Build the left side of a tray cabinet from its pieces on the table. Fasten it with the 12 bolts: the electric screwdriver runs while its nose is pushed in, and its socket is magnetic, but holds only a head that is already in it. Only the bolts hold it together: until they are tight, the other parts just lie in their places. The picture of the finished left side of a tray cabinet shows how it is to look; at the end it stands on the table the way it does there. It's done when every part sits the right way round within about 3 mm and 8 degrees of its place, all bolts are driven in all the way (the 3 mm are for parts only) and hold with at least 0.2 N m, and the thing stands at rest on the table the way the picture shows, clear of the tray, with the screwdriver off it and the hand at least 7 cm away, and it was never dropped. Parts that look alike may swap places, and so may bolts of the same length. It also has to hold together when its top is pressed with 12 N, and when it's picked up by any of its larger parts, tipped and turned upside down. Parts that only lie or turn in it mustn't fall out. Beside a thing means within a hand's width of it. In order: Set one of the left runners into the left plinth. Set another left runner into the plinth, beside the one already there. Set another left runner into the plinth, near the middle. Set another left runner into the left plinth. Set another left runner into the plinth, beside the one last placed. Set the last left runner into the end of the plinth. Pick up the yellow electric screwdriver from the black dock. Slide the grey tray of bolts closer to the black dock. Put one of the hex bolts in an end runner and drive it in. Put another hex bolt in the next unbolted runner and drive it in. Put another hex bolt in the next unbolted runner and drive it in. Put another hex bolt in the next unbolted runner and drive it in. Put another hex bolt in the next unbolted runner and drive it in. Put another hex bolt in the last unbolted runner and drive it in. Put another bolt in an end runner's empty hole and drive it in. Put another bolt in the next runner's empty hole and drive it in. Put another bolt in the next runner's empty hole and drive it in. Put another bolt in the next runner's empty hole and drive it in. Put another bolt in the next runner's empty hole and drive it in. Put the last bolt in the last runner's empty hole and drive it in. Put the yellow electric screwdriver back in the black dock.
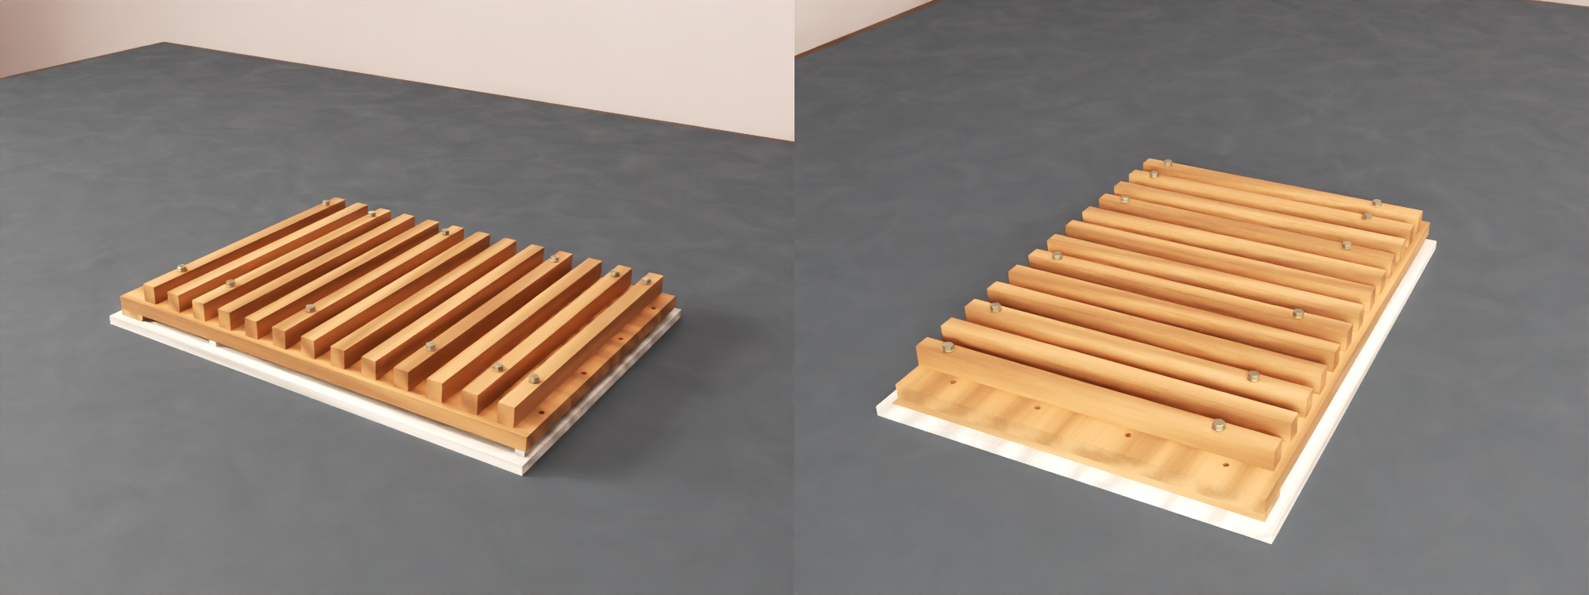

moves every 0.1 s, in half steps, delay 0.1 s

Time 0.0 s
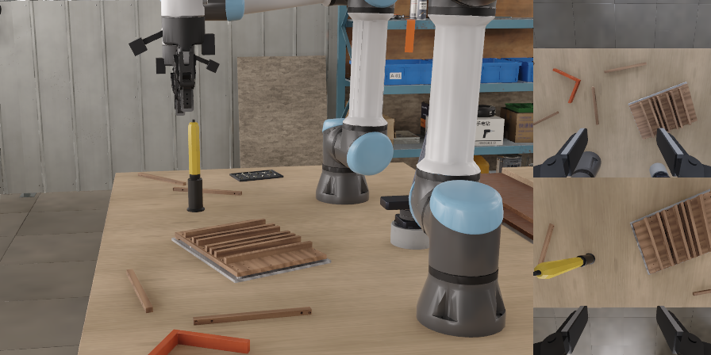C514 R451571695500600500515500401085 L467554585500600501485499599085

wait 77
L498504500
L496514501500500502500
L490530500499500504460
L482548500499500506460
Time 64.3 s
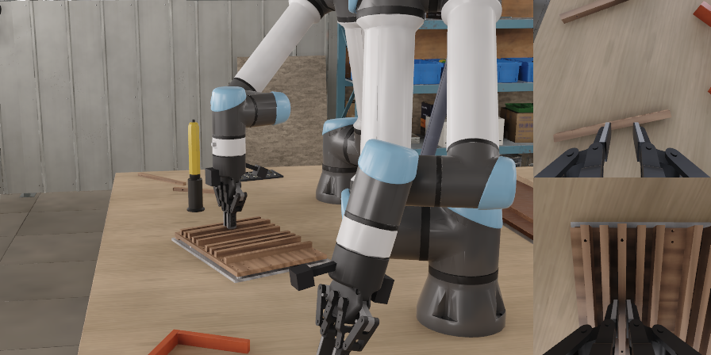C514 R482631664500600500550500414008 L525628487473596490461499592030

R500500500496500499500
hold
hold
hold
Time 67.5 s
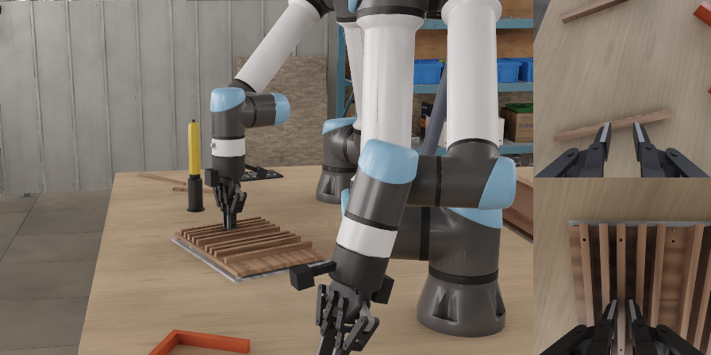C514 R481631664500600499550499414015 L525628487473596490461499592030

R502486502
R500478500
R500474498
R500476500
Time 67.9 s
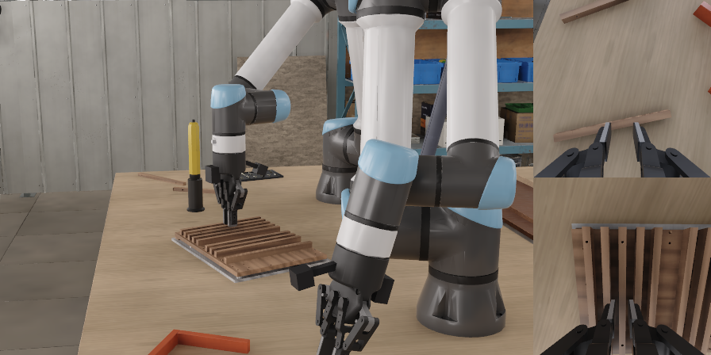C514 R482629664500600498550498414016 L525628487473596490461499592030

R500484500
R500490498
hold
hold
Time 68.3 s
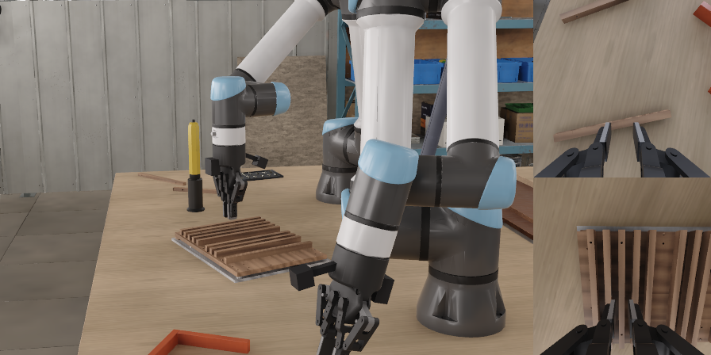C514 R482625663500600498550498414016 L525628487473596490461499592030

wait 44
L500500500500502500500
L500500502500506498500
L498500502497514494503
L495502507496528491503
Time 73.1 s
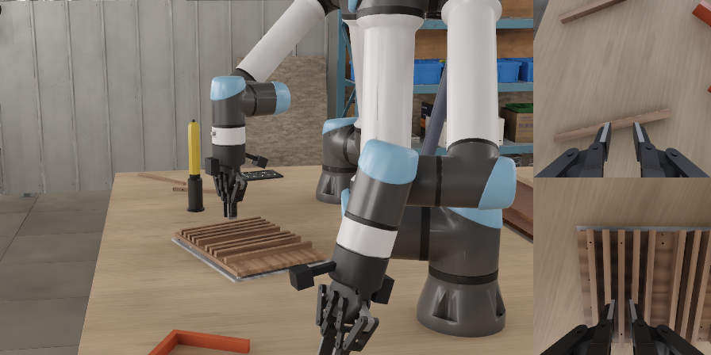C514 R482625663500600498550498414016 L525628487474596490463500593030

L494502511494542489497
L494502513493554485500
L492502514493562483500
L489502514495564483500
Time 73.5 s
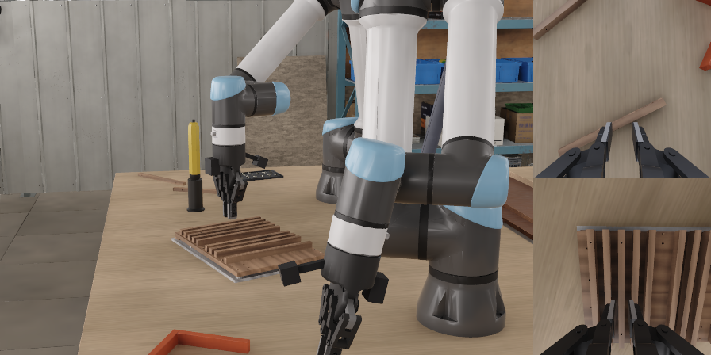C514 R482625663500600498550498414016 L524629489479598492493506600028

L489500514495566483500
L491502514497564484500
L491504514499564486500
L491506514501564485500
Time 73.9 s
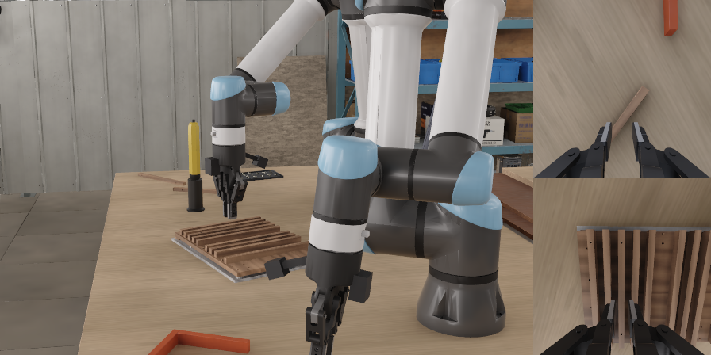C514 R482625663500600498550498414016 L522629492489599496542508590028

L492506512502560487500
L494508511502548489500
L496510509503534493500
L497512505501520496500
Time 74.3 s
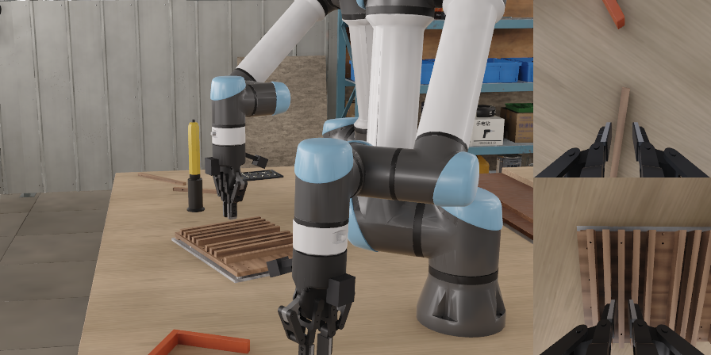C514 R482625663500600498550498414016 L520631495498600500577502564028

L500510502500508498500
L500506502500502500500
hold
hold
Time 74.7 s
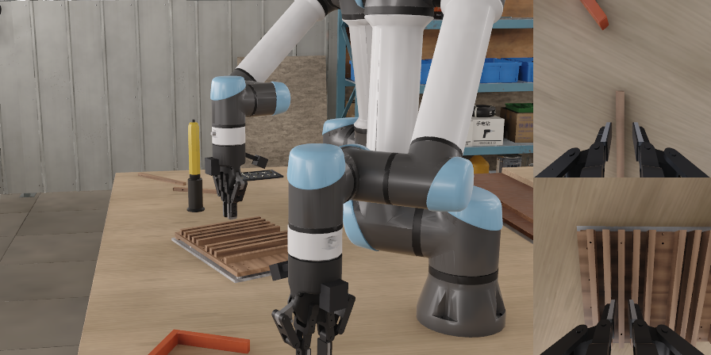C514 R482625663500600498550498414016 L520633496500600501583500556028

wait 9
L500504500
L500510498
L498520498
L498526498
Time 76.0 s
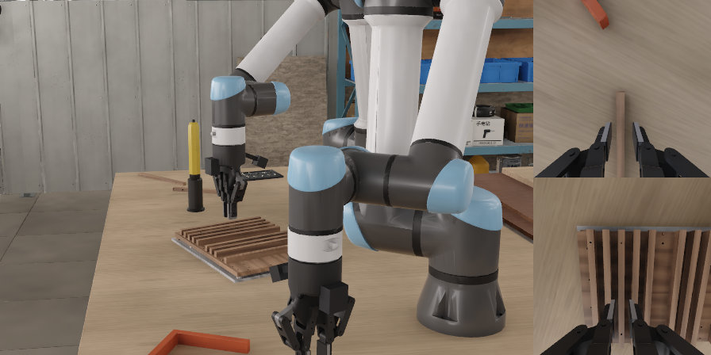C514 R482625663500600498550498414016 L520634496500600501583500556028

L498520498
L498514498
L500508500
hold
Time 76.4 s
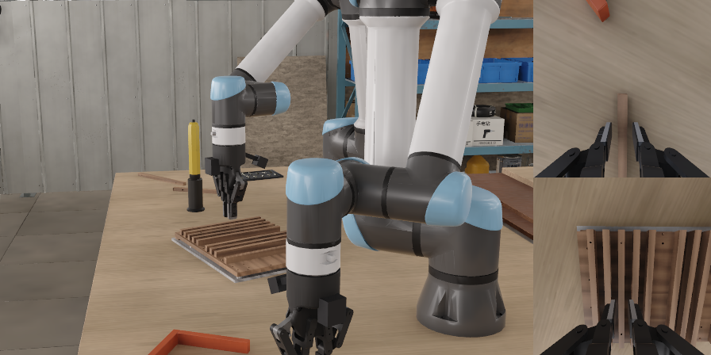C514 R482625663500600498550498414016 L519638496500600501583500556028

hold
hold
L500500500500500502472
hold
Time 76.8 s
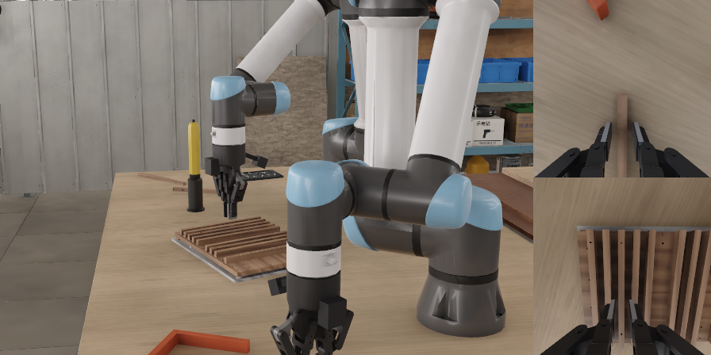C514 R482625663500600498550498414016 L519638496499600501583500556028

L500500500500500500500
hold
hold
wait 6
R497494496496500499500 L500494500
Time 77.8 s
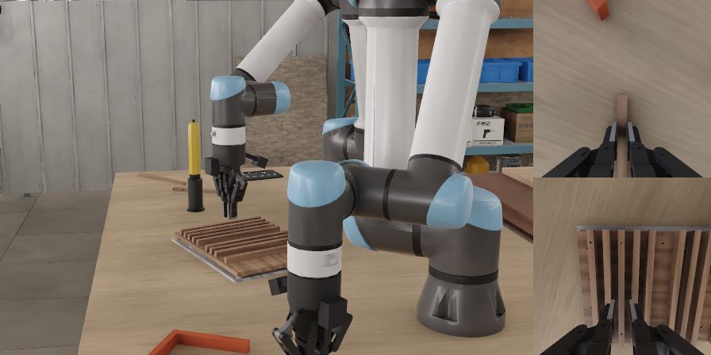C514 R482625663500600498550498414016 L519638496499600501583500556011

R494488489489502498540 L500488500
R485474476480504494540 L498476502
R479460463471504489540 L499466506502502500500
R472442448460506485522 L496456519502508502500
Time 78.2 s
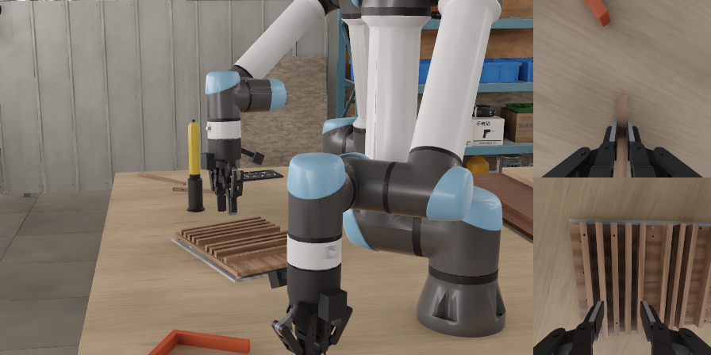C514 R480621660504599488549487414057 L519635496499600501583501556011

R468430439450508483500 L492456534507516503500
R467428437447508480500 L487464558509524504500
R469430437449508479500 L483472579514532508500
R476446441456506482500 L481478589514536509500
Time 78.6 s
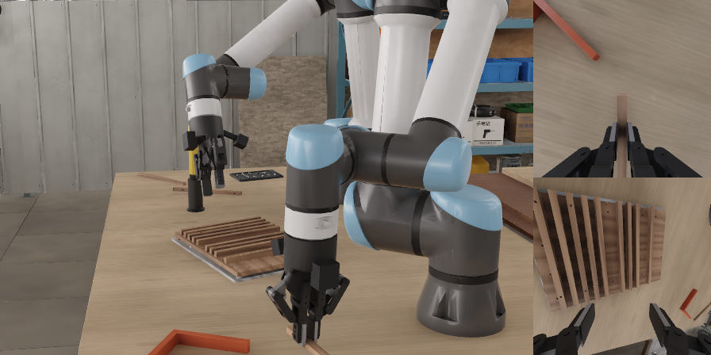C514 R473606647514588454540453422070 L517626506496600506590501544011

R482466449463504487500 L480478598517540513500
R492492457476502490500 L477480602517542515500
R500510467487502494500 L473482601515542515500
R504514477 L473482603516540517500
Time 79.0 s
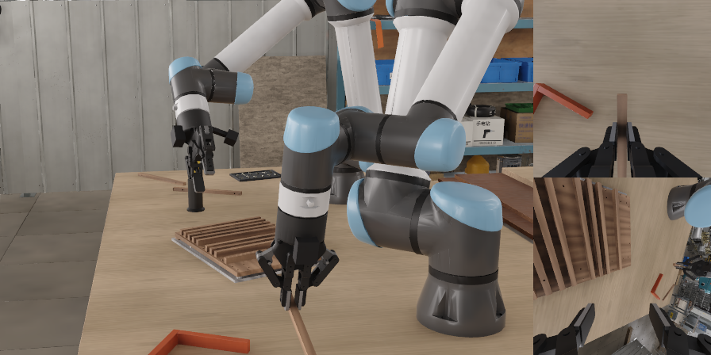C514 R470600636520574436534434433070 L512621527491598517599507515011

R503512485 L474478607516542519500
R502508491 L476480605514542520500
L475482603514540522500
L475482603515540524500
